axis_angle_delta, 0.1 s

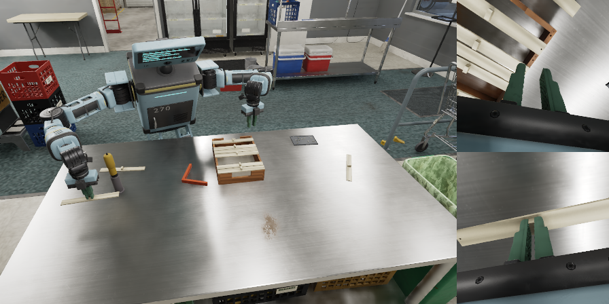R 530 -471 852, 1 -1 -100, 18 98 -1, 7. L 409 367 942, 0 -1 -100, -11 99 -1, 22. Base. Camera 1502 -240 1681, -74 32 -60, 40 92 0

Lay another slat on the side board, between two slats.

right position: -0.3 0.3 5.0; rotation: 0.16 0.98 -0.14 0.3; gripper: 0.0
left position: 0.0 0.0 0.0
base: 0.0 0.0 0.0
